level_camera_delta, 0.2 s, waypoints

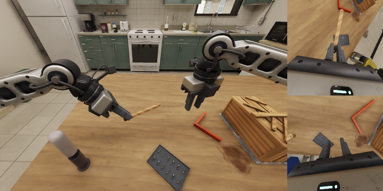R 184 272 280, 0 100 0, 96 -1 29, 32. L -57 273 236, 63 77 6, 44 -29 -85, 10. Base. Camera 493, 0 62 78, 100 0 0

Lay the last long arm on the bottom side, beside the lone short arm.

R457495502500545500499 L508510507519498512490 B500500500
